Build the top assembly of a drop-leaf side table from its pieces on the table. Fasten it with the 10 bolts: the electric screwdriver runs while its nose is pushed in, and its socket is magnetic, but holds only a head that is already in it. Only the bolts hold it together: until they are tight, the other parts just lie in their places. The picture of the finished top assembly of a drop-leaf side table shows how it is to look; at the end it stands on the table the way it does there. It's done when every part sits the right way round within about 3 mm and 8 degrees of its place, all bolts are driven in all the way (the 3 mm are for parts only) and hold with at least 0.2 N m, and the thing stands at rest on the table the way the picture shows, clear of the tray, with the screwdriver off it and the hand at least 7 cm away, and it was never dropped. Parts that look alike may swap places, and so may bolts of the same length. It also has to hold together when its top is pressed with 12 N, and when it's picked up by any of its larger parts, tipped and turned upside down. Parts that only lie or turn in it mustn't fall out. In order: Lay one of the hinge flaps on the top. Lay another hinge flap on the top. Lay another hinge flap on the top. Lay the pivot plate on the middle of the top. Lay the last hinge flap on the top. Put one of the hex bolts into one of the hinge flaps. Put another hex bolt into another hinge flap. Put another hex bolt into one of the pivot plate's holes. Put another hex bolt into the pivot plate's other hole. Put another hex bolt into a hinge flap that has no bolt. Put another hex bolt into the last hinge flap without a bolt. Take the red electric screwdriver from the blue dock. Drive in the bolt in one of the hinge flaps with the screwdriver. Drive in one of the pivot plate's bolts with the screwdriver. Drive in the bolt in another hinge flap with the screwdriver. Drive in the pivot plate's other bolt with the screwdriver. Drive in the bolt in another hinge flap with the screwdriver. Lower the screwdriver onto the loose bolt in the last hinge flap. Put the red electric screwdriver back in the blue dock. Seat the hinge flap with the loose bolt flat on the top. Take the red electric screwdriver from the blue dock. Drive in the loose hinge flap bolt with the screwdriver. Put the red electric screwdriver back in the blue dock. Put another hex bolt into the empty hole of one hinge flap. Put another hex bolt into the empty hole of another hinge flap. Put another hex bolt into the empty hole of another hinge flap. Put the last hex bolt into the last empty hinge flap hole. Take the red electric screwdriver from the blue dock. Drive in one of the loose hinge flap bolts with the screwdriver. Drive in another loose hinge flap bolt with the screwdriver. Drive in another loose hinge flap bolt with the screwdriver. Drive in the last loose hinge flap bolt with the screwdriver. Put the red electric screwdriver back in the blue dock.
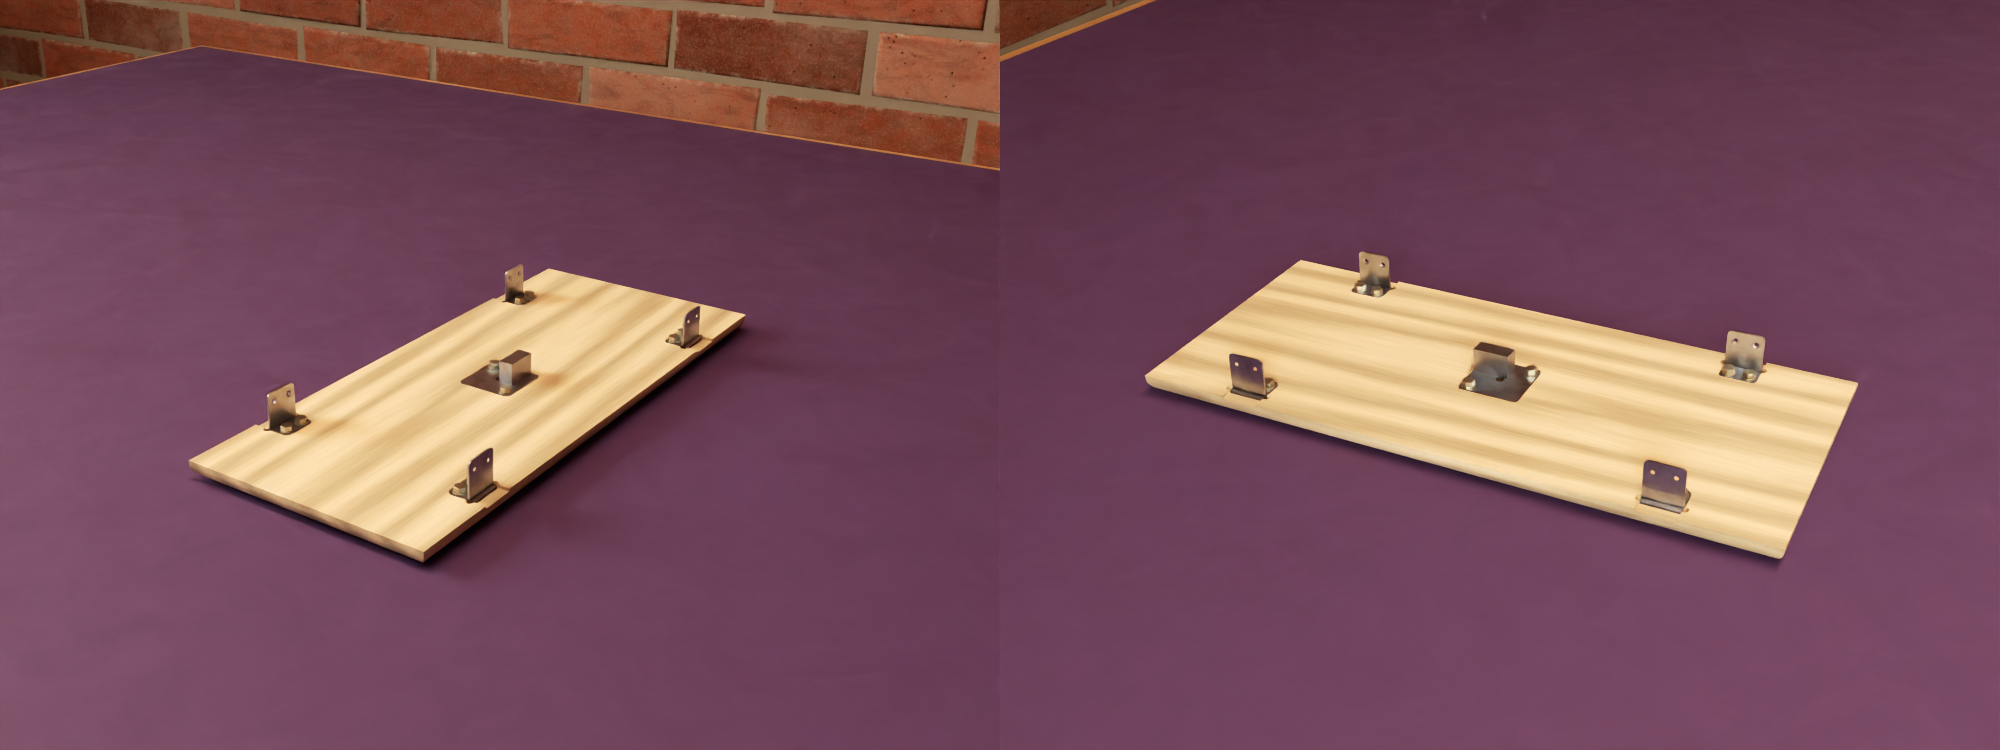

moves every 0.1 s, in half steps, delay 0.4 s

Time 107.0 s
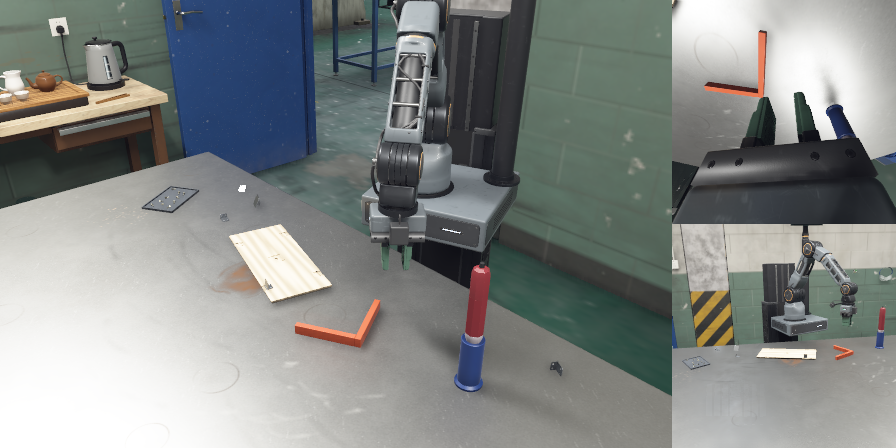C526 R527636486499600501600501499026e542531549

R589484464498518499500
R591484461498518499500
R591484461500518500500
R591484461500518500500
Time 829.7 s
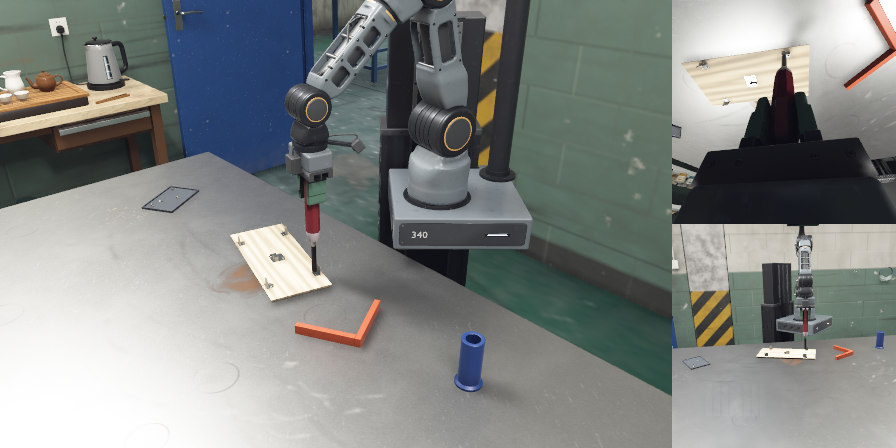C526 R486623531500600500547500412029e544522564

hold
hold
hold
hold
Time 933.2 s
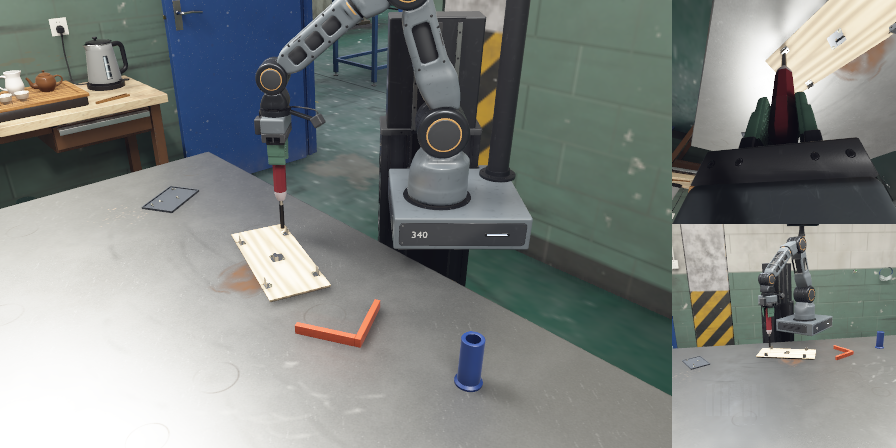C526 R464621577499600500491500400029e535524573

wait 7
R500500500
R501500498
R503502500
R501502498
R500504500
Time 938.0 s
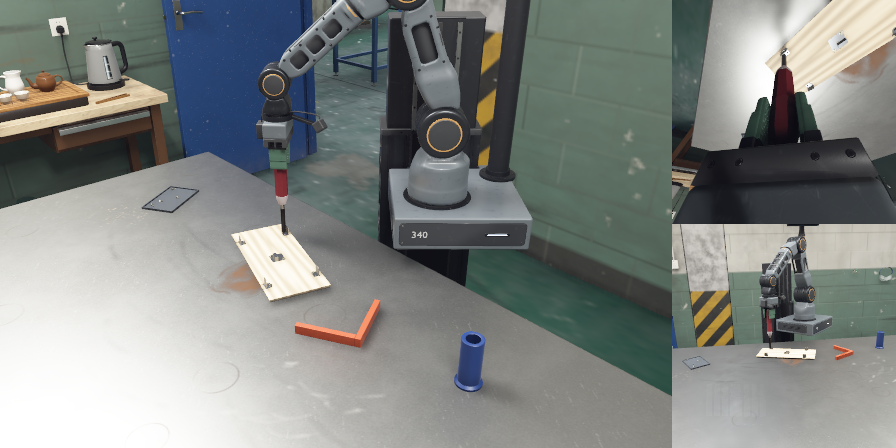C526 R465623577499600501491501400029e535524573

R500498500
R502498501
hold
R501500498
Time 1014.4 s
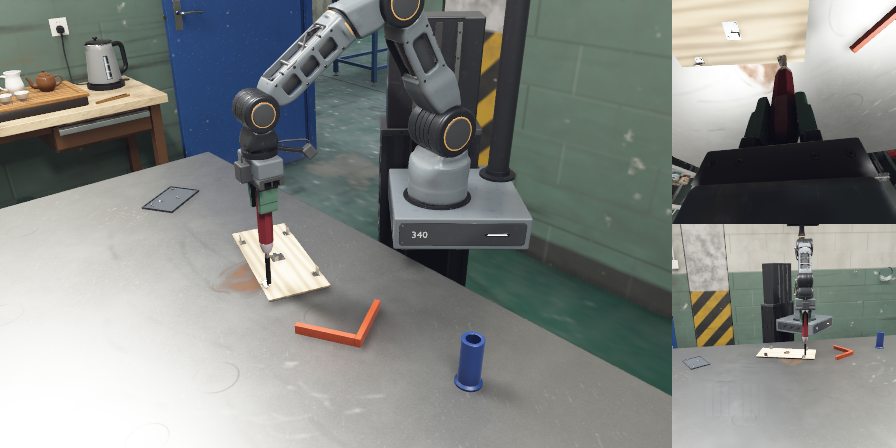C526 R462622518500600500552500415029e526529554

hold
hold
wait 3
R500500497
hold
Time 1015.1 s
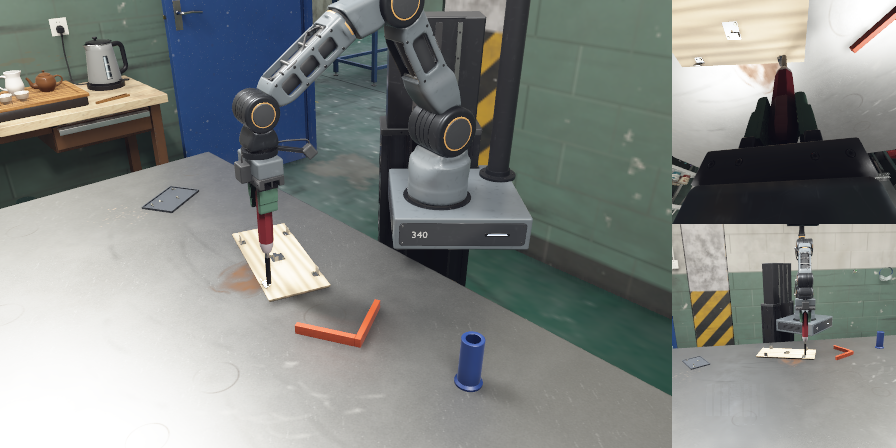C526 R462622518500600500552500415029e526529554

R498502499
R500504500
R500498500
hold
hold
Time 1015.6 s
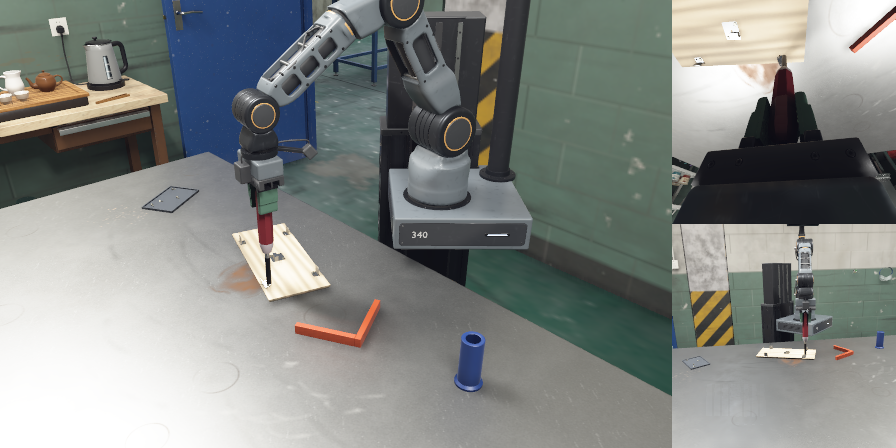C526 R462622518500600501552500415029e526530554

hold
hold
hold
hold
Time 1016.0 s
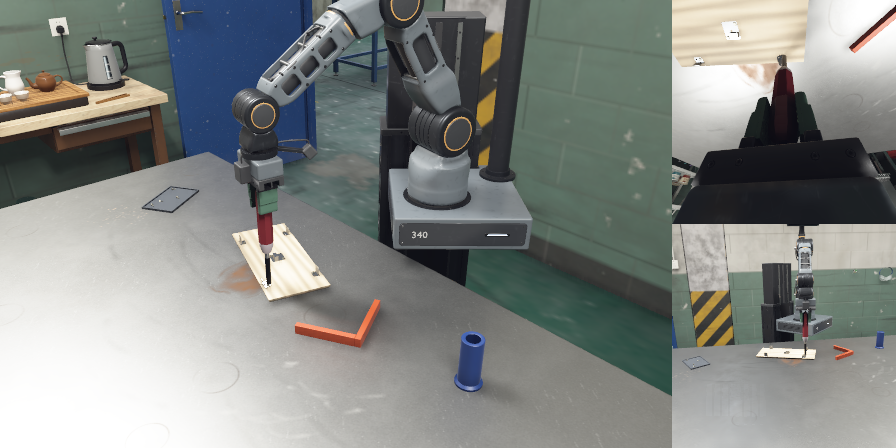C526 R462622518500600500552500415029e526530554

hold
hold
hold
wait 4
R502500501
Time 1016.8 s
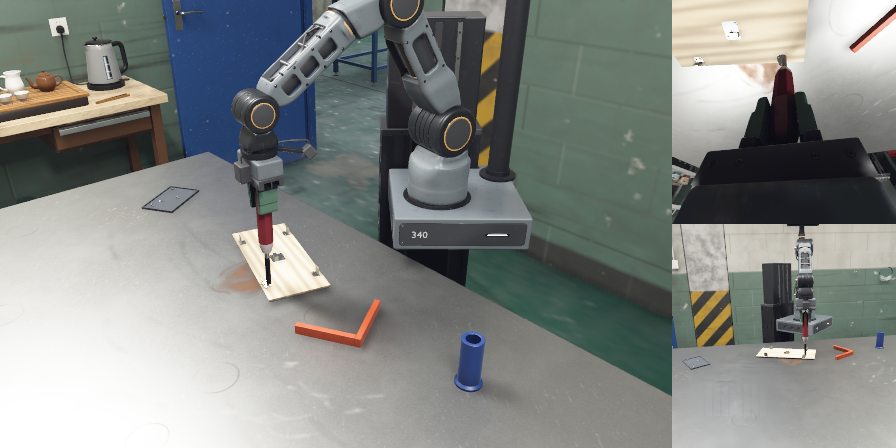C526 R462622518500600500552500415029e526530554

R503502500
R503504500
R500504500
R498502499
R501498496
R503498497
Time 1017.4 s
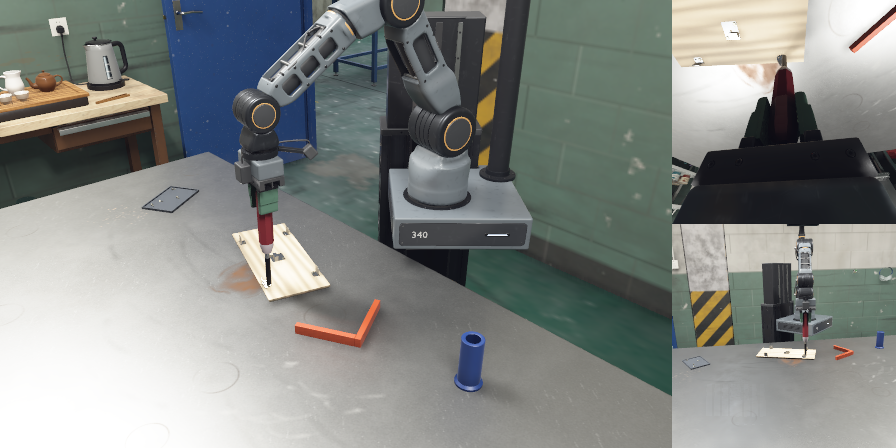C526 R463622518500600500552500415029e526529554

R506498500
R505498504
R503498505500500497500
R500498506
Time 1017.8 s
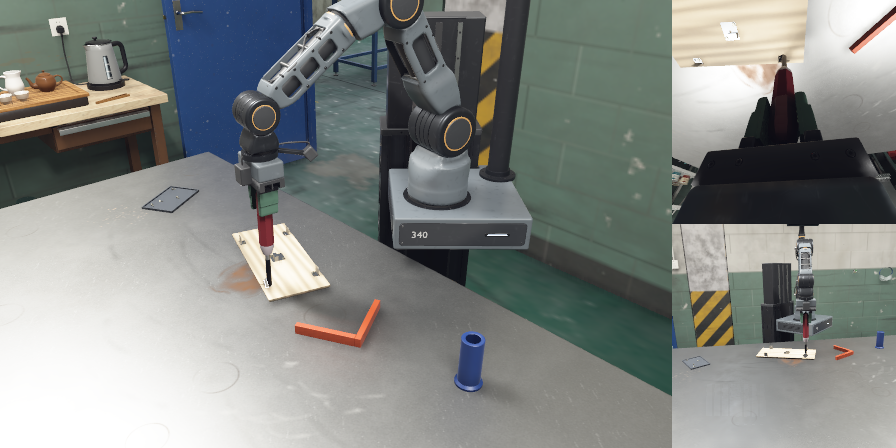C526 R463623518500600501552500415029e526530554

R499500504
R496500502
R494500500
R496500499
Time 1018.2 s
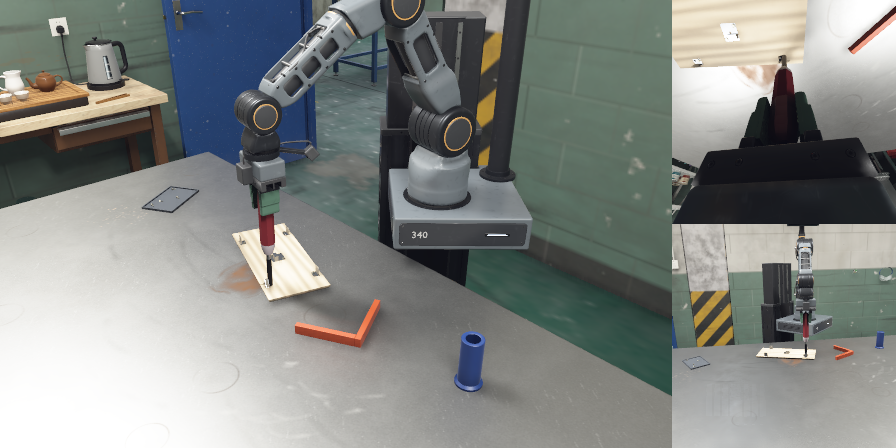C526 R463622518500600500552500415029e526529554

R500498497
R503498500
R504498501
hold
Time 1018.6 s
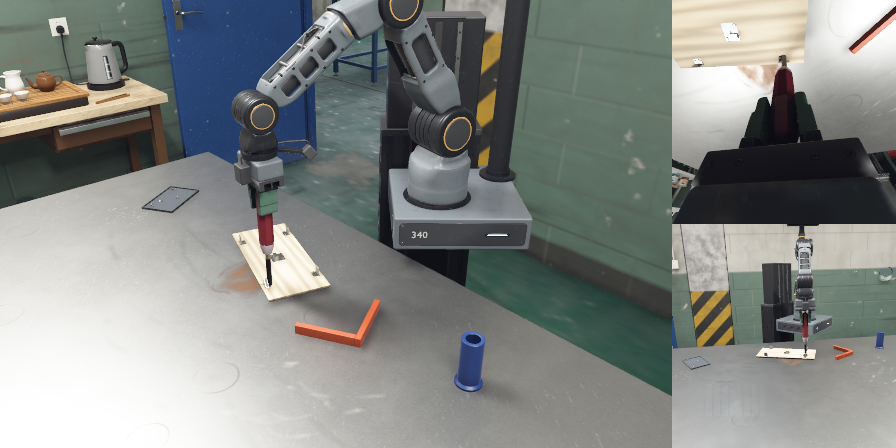C526 R462622518501600500552499415029e525530554

R502500501
hold
hold
R502502501
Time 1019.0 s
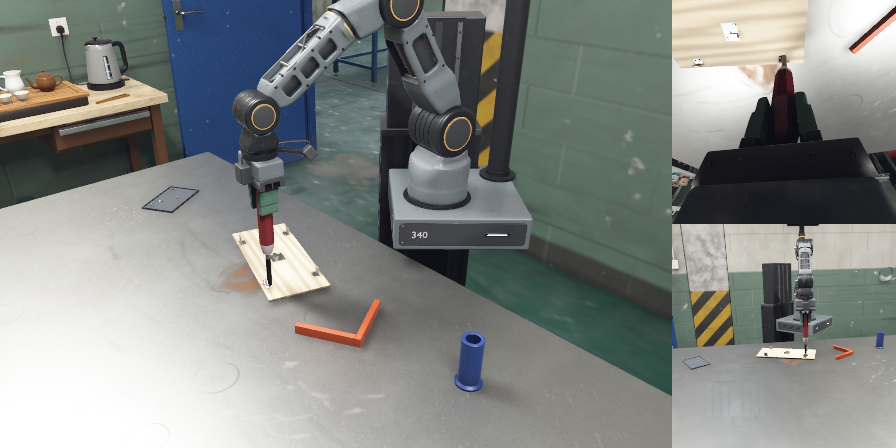C526 R463622518501600500552500415029e526530554

hold
R503502500
hold
R502502501
R502502501
hold
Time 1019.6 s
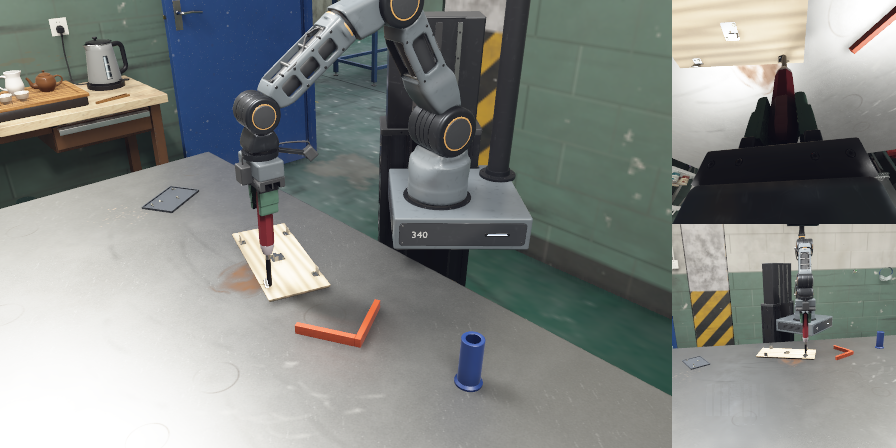C526 R463623518500600500552500415029e526529554

hold
hold
hold
hold
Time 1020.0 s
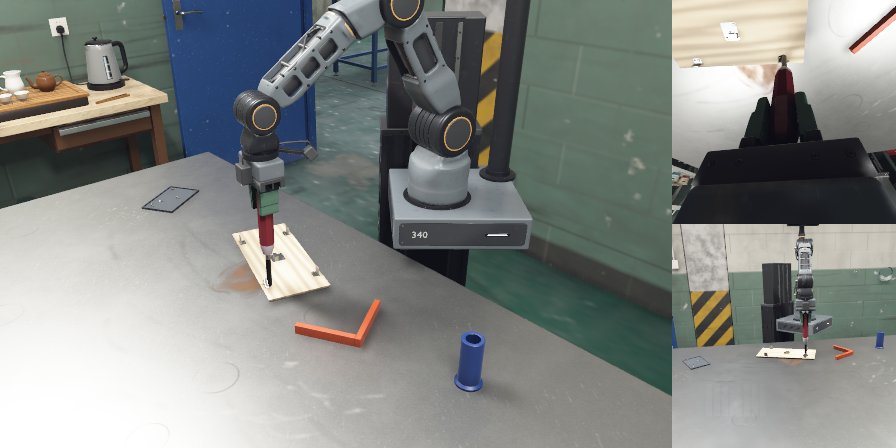C526 R463623518500600500552500415029e526529554

hold
hold
R500500500
hold
R498500499
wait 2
R503500503
hold
R502500504
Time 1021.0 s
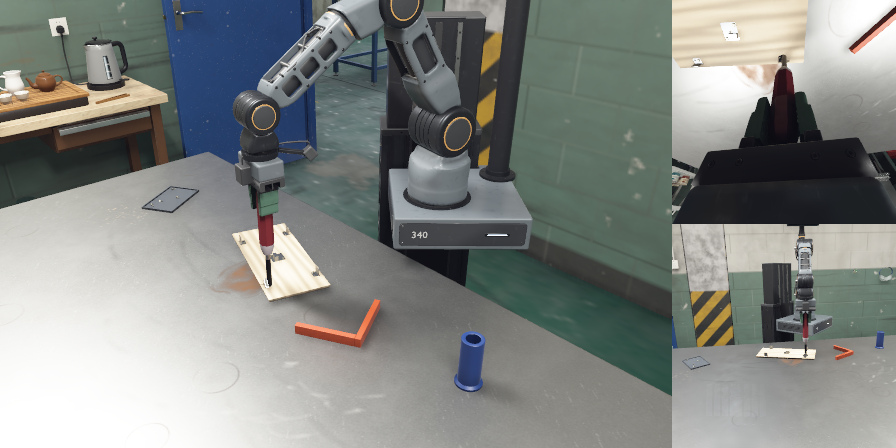C526 R462623518501600500552500415029e526530554

hold
R499500504
R497500503
hold
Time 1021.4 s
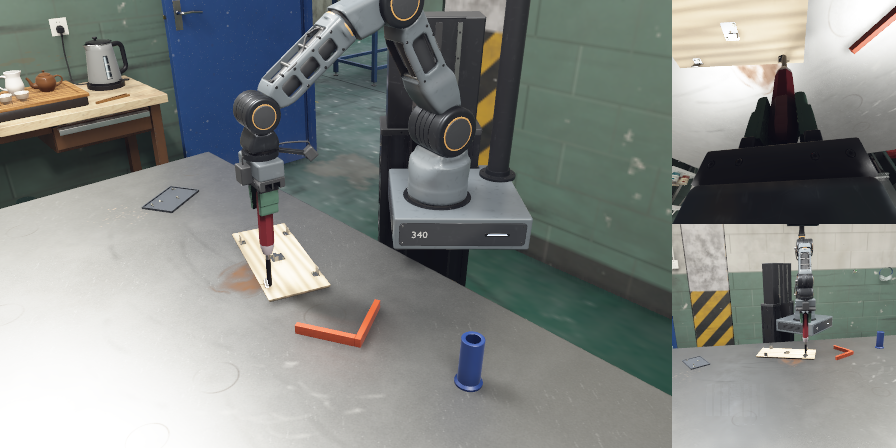C526 R463623518500600500552500415029e526529554

R498500499
R500498497
R501498496
R503498497
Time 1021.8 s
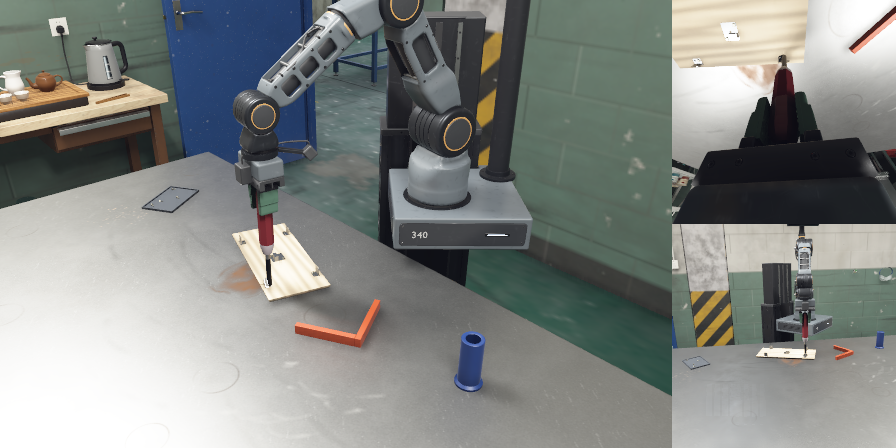C526 R462623519501600499552499415029e526530554

R502498501
hold
R503498503
hold
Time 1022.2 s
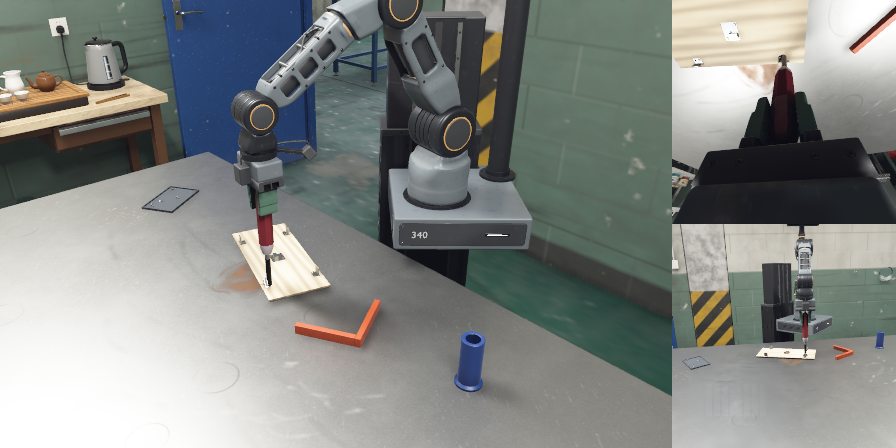C526 R462623518501600500552500415029e525530554

hold
R500502500
hold
R501502498
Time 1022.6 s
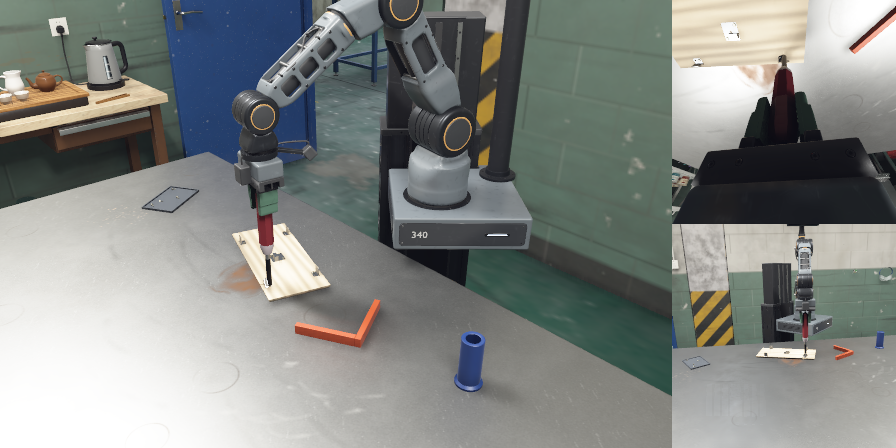C526 R463623518500600500552500415029e526529554

hold
hold
R502502501
hold
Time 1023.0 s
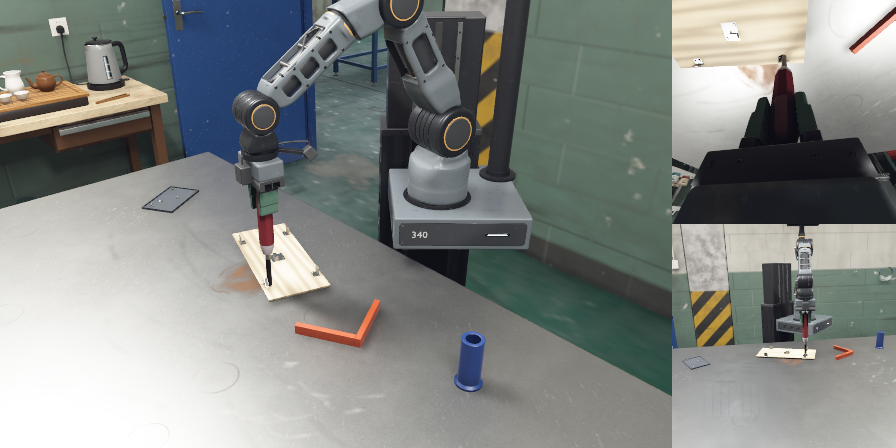C526 R462623518500600500552500415029e526530554

hold
hold
hold
hold
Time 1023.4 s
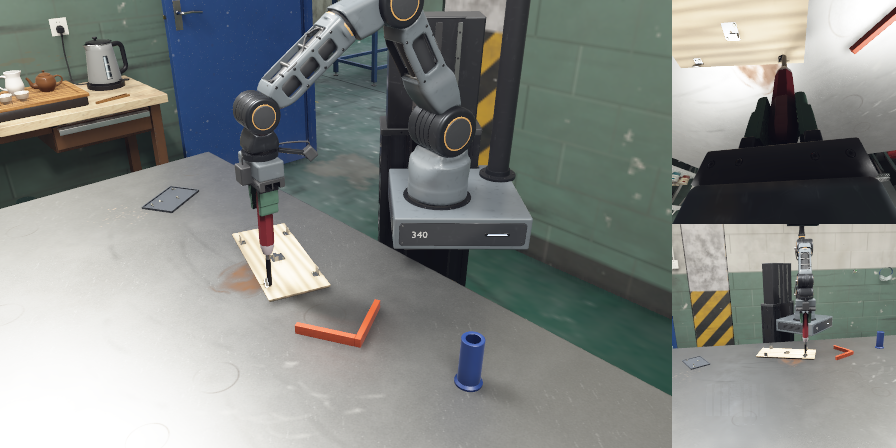C526 R463623518500600500552500415029e526530554

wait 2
R501500498
R500498497
R501498496
R503500497
R504500498
R504498501
R502500504
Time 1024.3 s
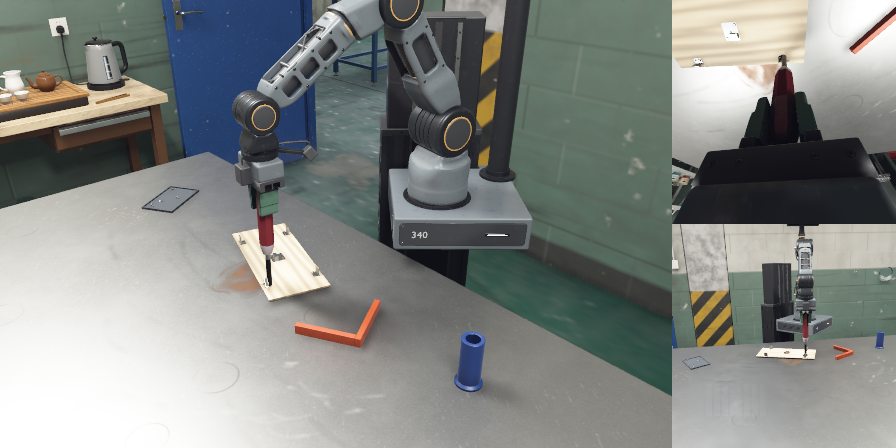C526 R463623518501600501552500415029e526530554

R500500506
R499500504
R497500503
R496500502
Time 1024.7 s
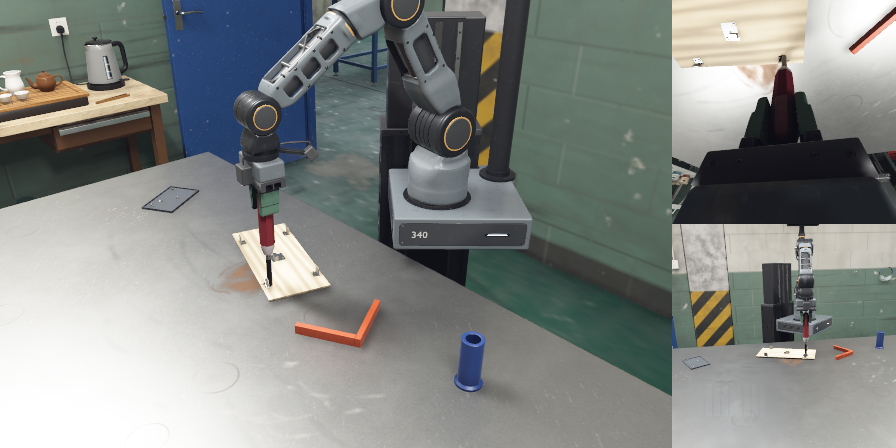C526 R463623518500600500552500415029e526529554

R497500500
R500498497
R501498496
R501498496
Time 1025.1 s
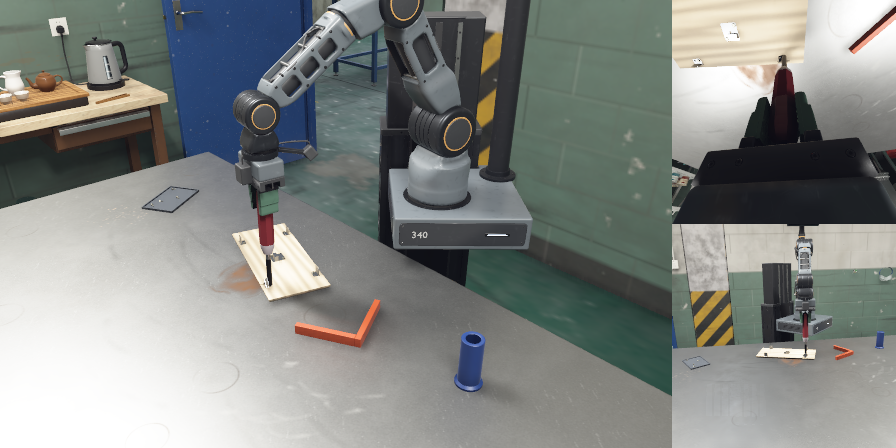C526 R462623518501600500552499415029e526530554

R501498498
R503498503
hold
hold
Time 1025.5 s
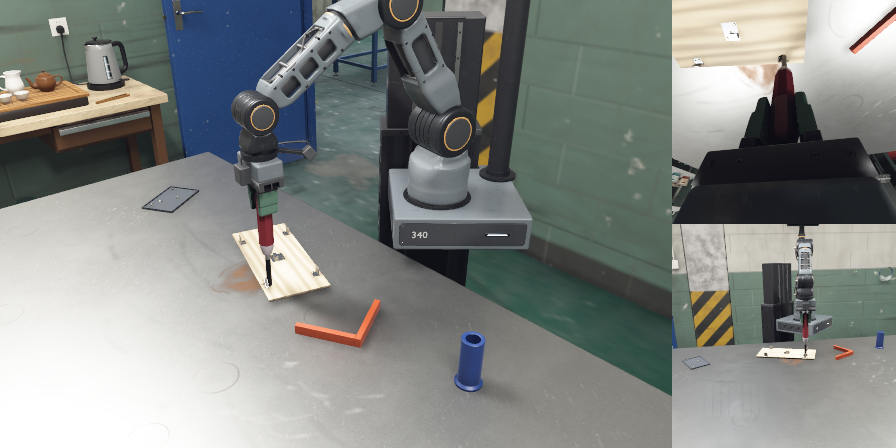C526 R462623518501600501552500415029e525530554

hold
R500500500
R502500501
R502502501
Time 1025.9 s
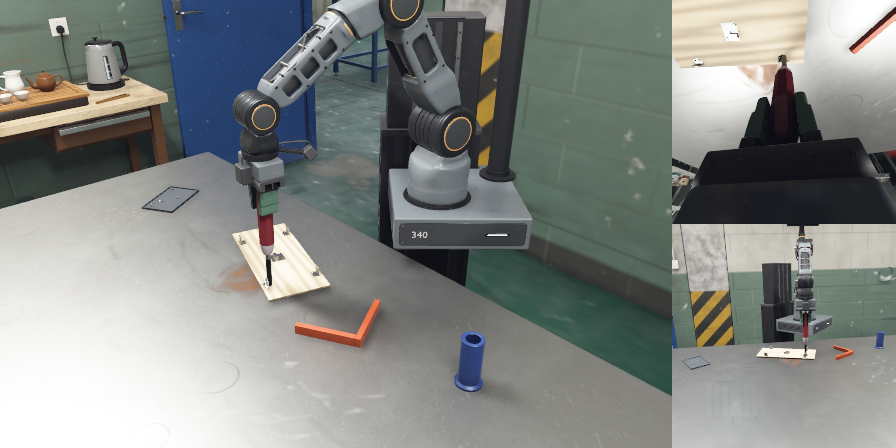C526 R463623518500600500552500415029e526530554

hold
hold
hold
hold
hold
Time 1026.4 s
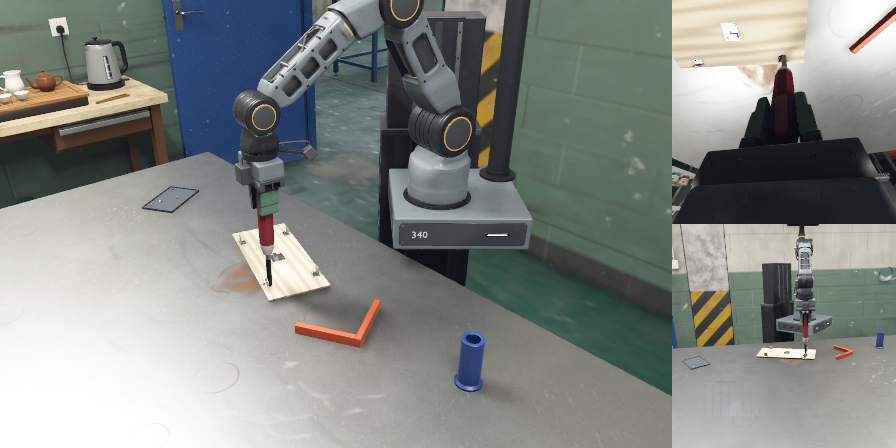C526 R463623518500600500552500415029e526530554

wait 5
R500500500
R500498500
hold
R503500500
R503500503
R502500504
R499500504
R496500505
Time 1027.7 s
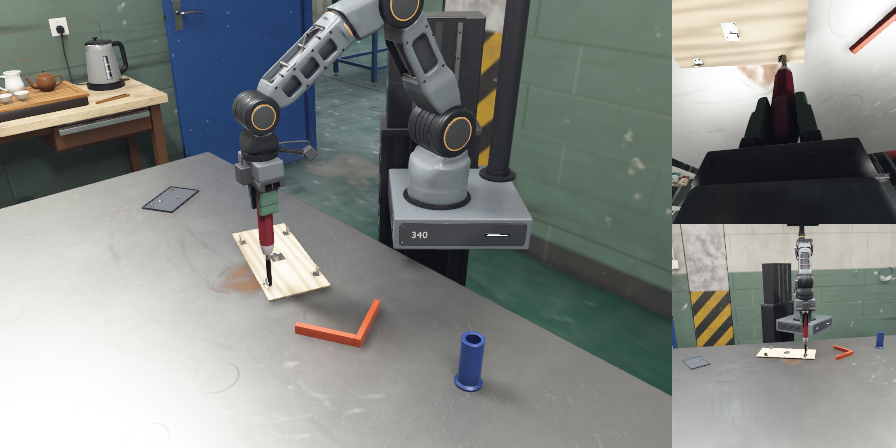C526 R463623518500600500552500415029e526530554

R496500502
hold
R500500497
R501500496
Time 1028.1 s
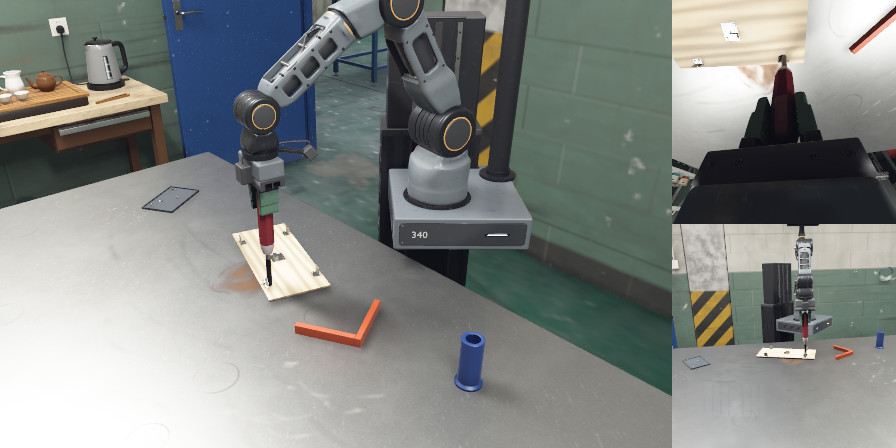C526 R462623519501600499552499415029e526529554

R502500494
hold
R504500498
R503500500
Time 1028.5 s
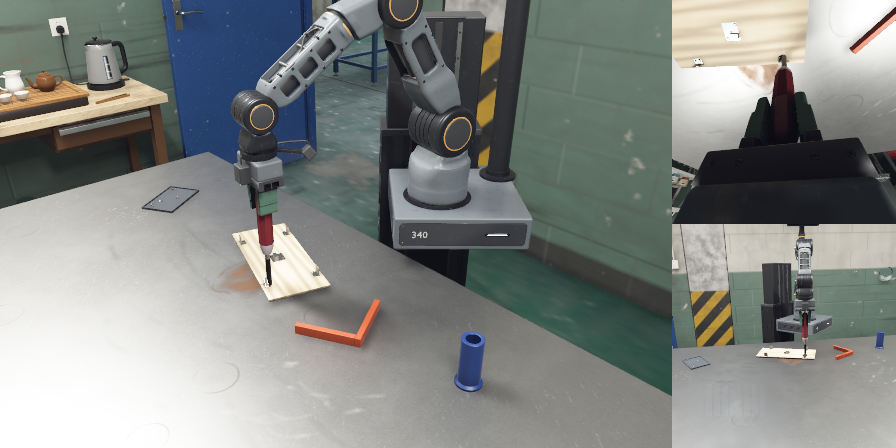C526 R462623518501600500552500415029e525530554

R499500502
R496500502
hold
R502498501
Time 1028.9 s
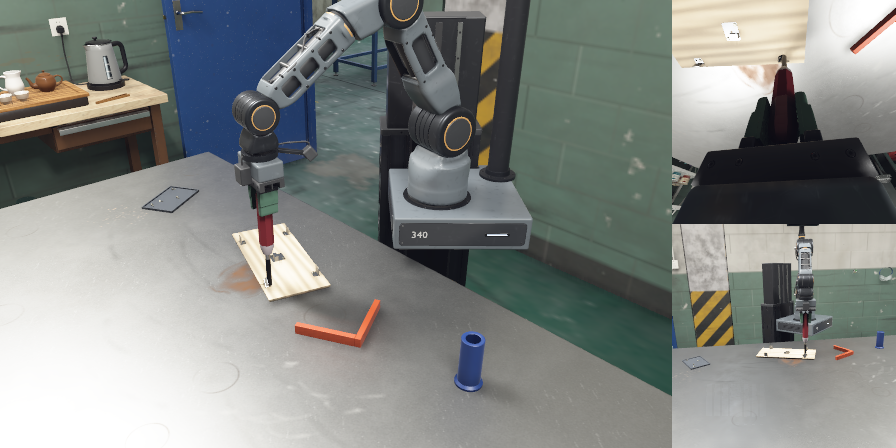C526 R463623518500600501552501415029e526530554

hold
hold
R501500498
hold
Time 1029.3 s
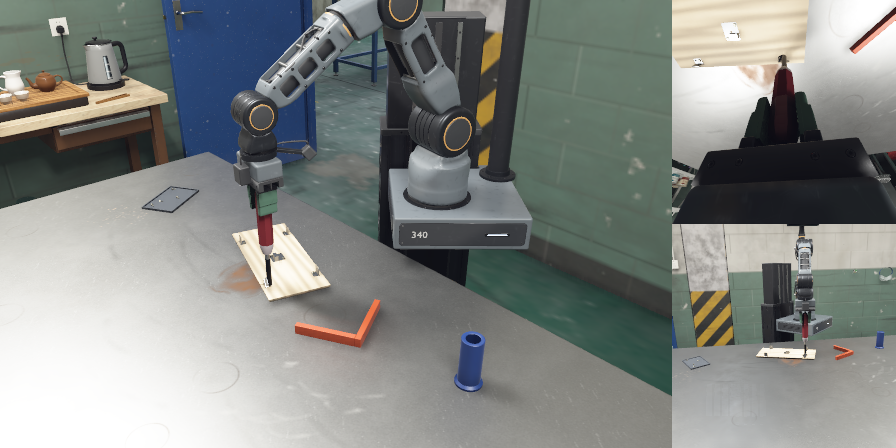C526 R462623518501600500552500415029e525530554

hold
hold
hold
hold
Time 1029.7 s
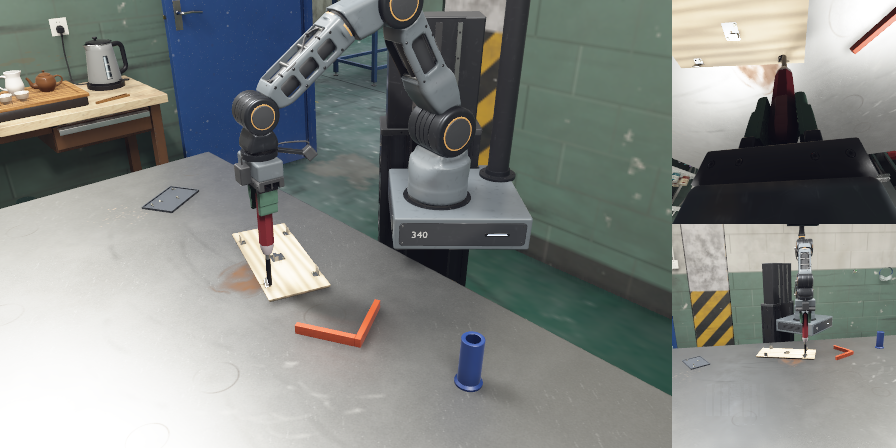C526 R462623518501600501552500415029e526530554

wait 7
R501498498
R500498500
R500498503
R500500500
hold
R501500496
R503500497
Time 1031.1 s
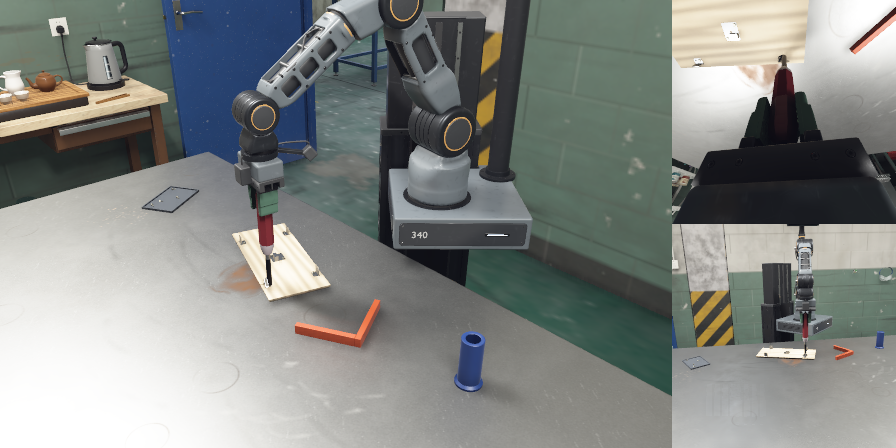C526 R462623518501600500552500415029e526530554

R504498498
R504498501
R503498503
R500500506
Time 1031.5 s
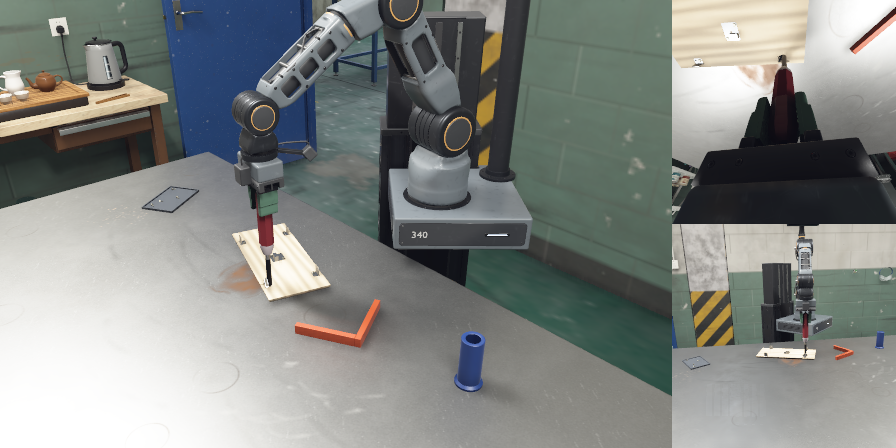C526 R462623518501600501552501415029e526530554

R499498504
R497498503
R496498502
R496500499
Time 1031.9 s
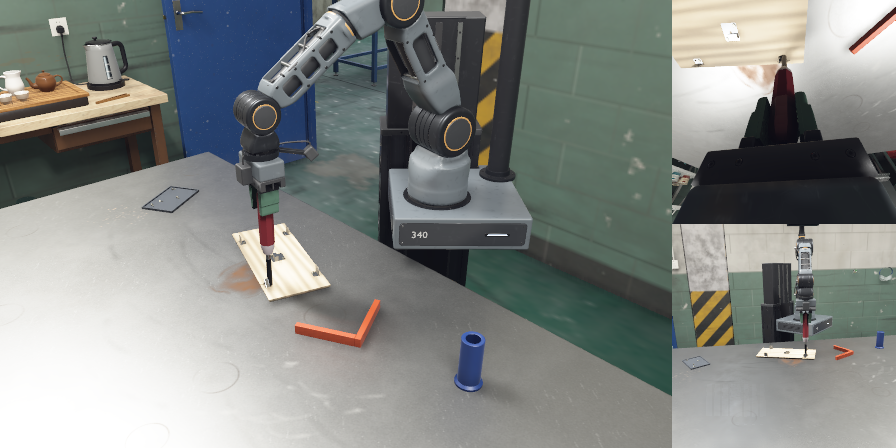C526 R463623518500600500552500415029e526529554

R501498498
R504498498
hold
R501498498
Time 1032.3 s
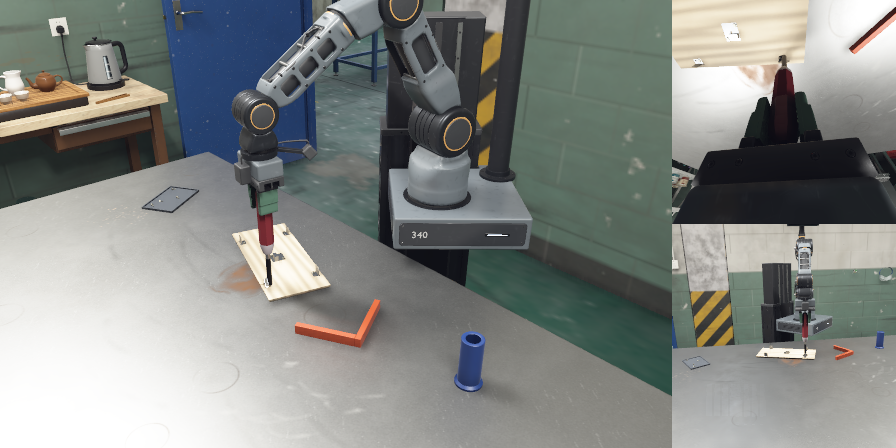C526 R462623519501600500552499415029e525530554

hold
R500500500
hold
R502502501
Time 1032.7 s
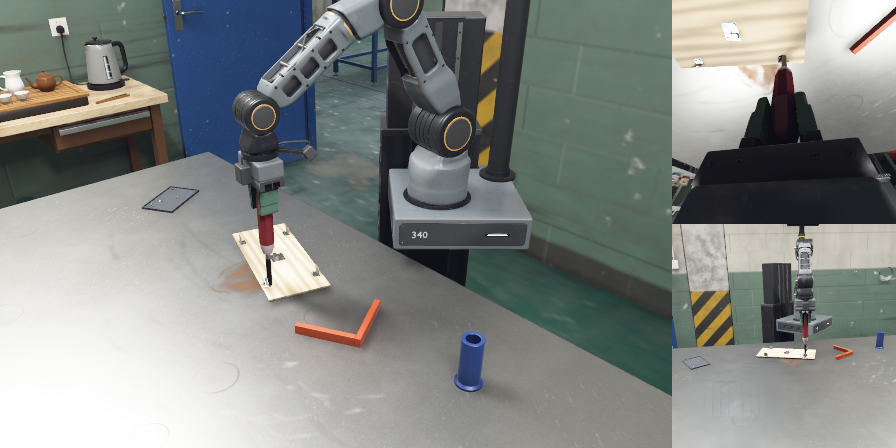C526 R463623518501600500552500415029e526530554

hold
hold
hold
hold
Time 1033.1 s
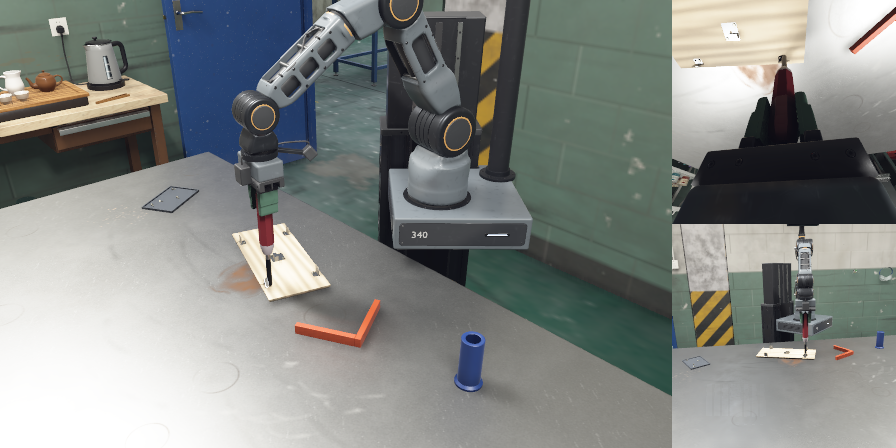C526 R462623518501600500552500415029e526530554

hold
hold
hold
hold
R500500500
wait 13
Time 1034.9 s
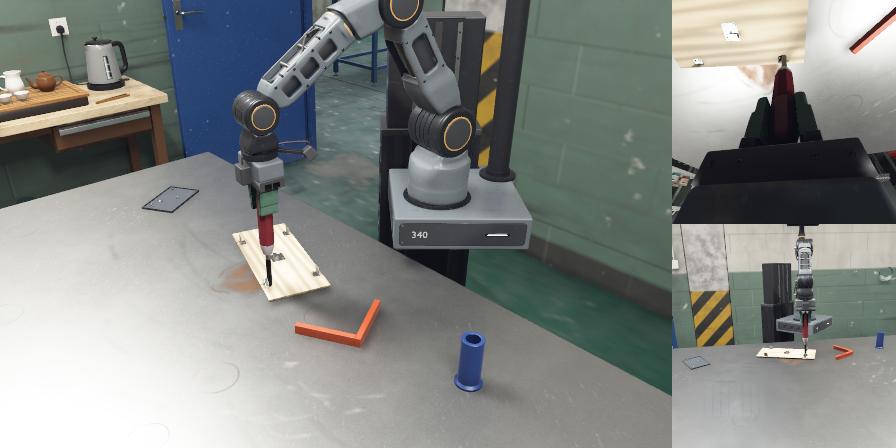C526 R463623518501600500552500415029e526530554

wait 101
R500498500
R500496500
R500494500
R500494500
R500494500
hold
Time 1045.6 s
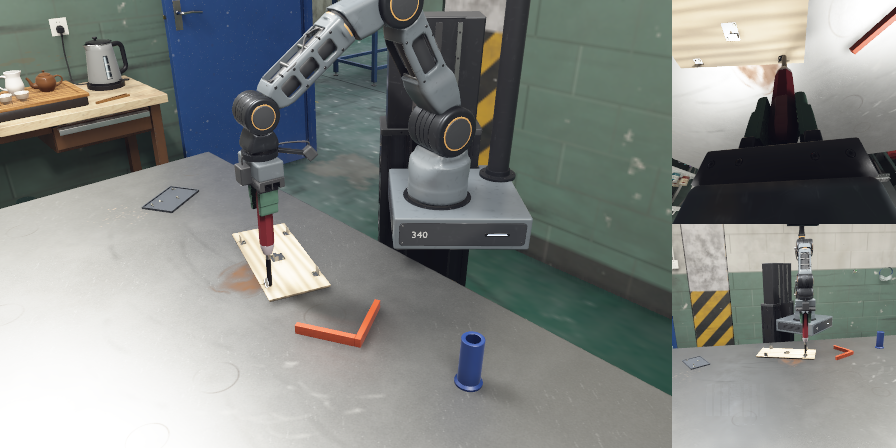C526 R462623518501600500552500415029e526530554

R500496500
R500494500
hold
R500494500
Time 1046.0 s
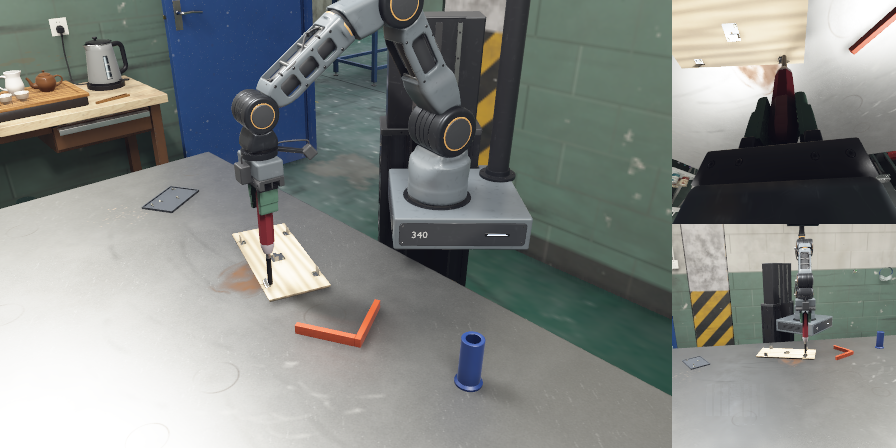C526 R463622518501600500552500415029e526530554

R500494500
R500492500
R502490501
hold
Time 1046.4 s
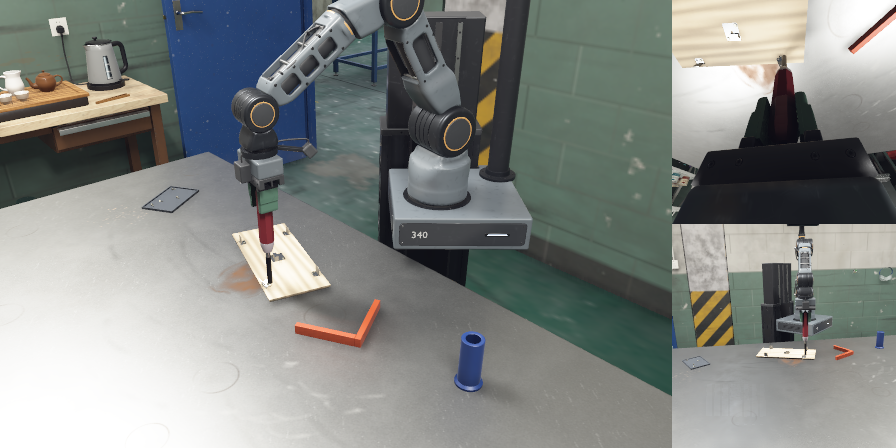C526 R463621518501600500552500415029e526529554

R500494500
R500494500
R500494500
hold
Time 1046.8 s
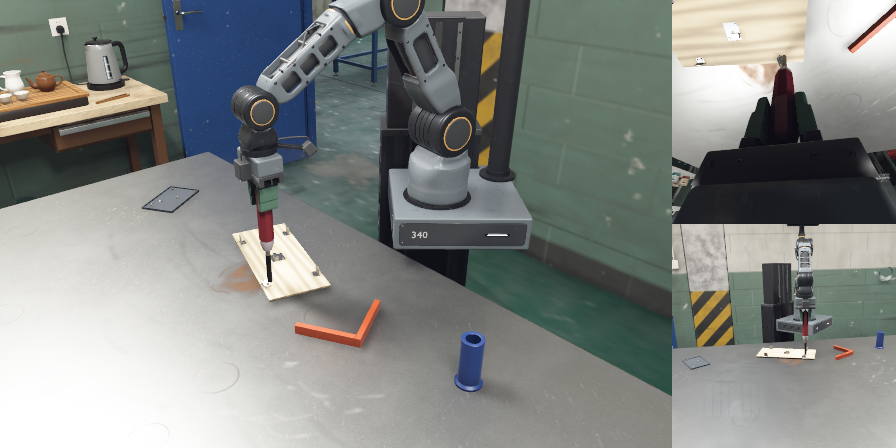C526 R463620518501600500552500415029e527529555

hold
hold
hold
hold
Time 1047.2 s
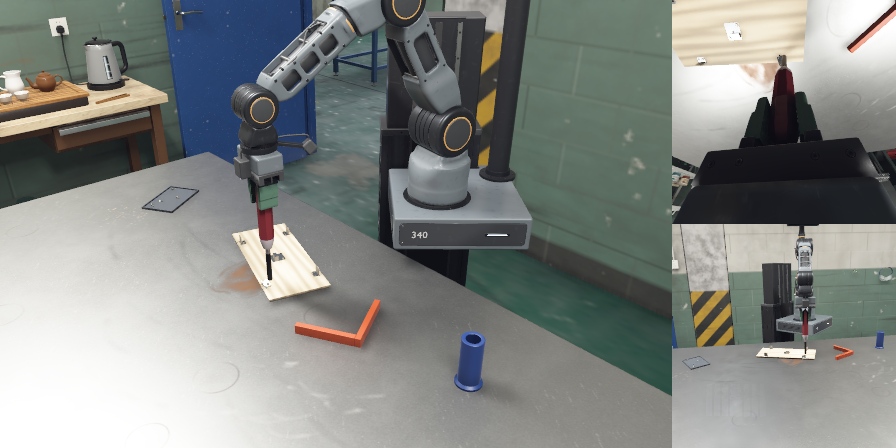C526 R463619518501600500552500415029e527529555

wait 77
R500494500
R500486500
R507476495500498500500
R524464484500492500500
R543460468500486500500
R562466451500480500500
R576476441500478500500
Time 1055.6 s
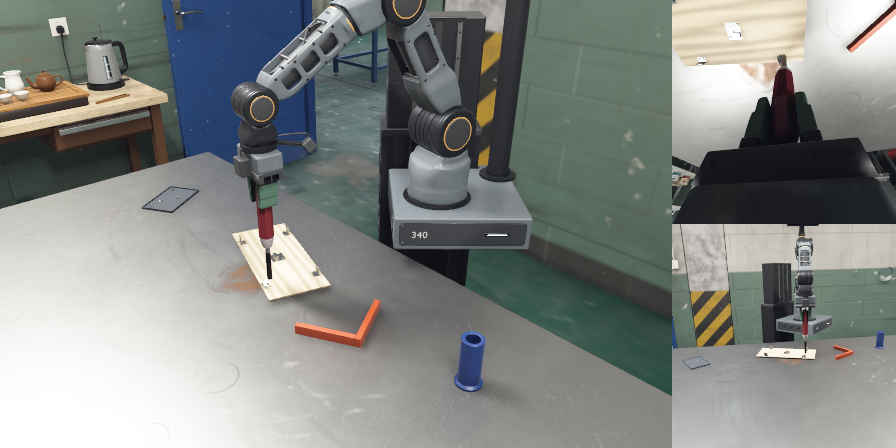C526 R463618518501600500552500415029e528528555

R581478438500476500500
R583476439500474500500
R579476441500474500500
R577478439498474499500
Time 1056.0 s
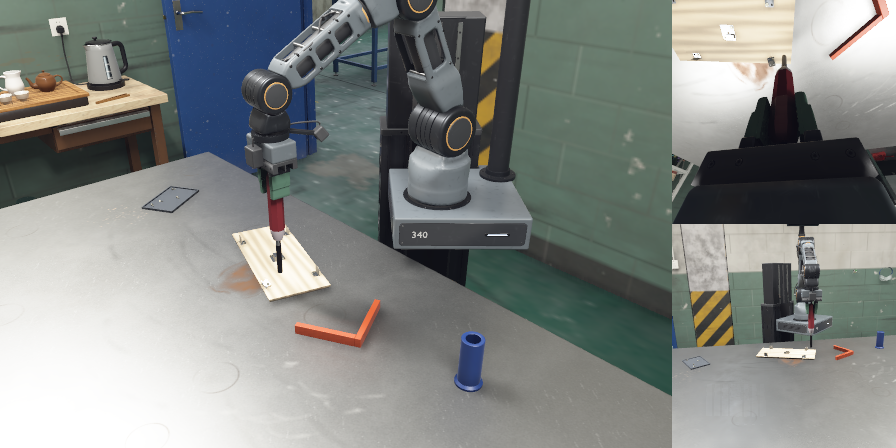C526 R471611512501600501560500420029e534526556

R576480441498476499500
R579482441500476500500
R580480439500474500500
R578476438498474499500
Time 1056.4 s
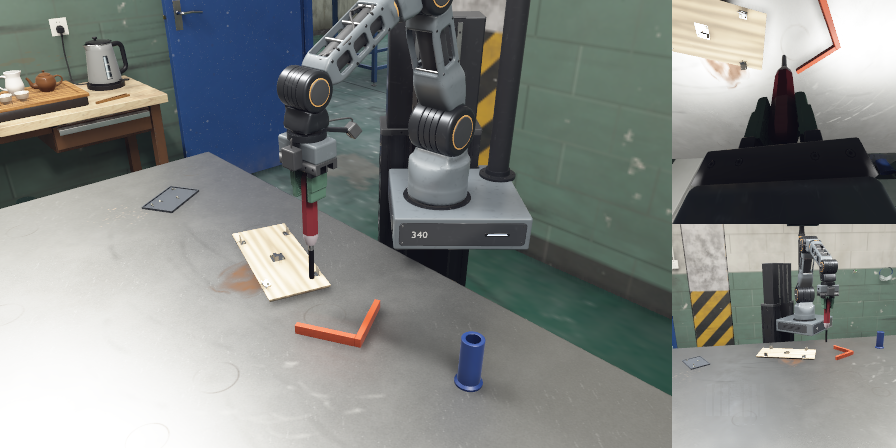C526 R490606497500600501576501435029e543524555

R577476442498476499500
R580474442500476500500
R580476439500476500500
R581478435498474499500
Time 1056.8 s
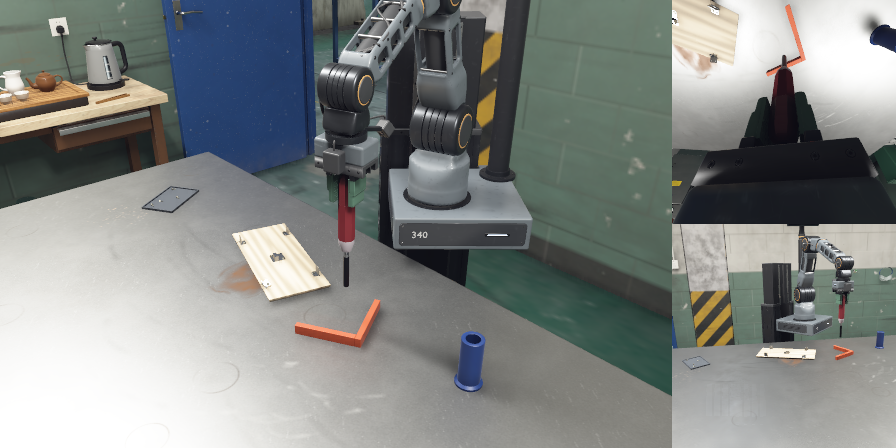C526 R507602484500600501587501450029e547524553

R581480435498474499500
R581480435500476500500
R580480436500476500500
R576480441498476499500
